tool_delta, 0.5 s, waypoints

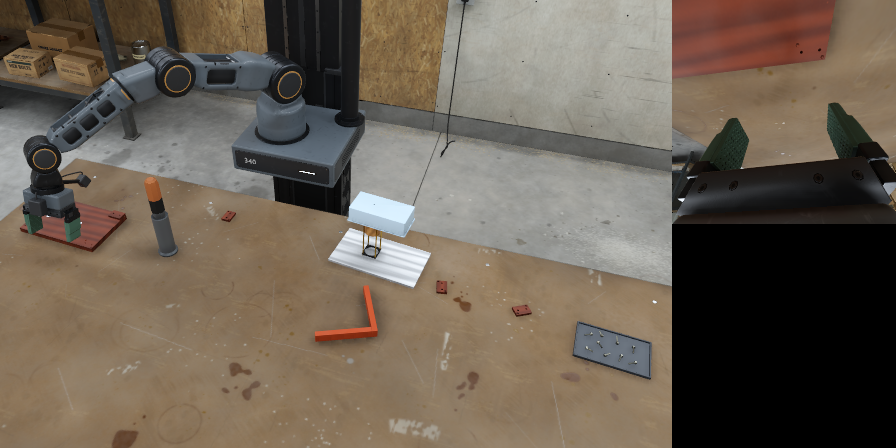R -663 896 1030, -7 96 -26, 96 -1 -28, 94. Base. Camera 979, 0 65 76, 100 0 0

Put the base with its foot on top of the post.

R520459529503495508500 B500500500
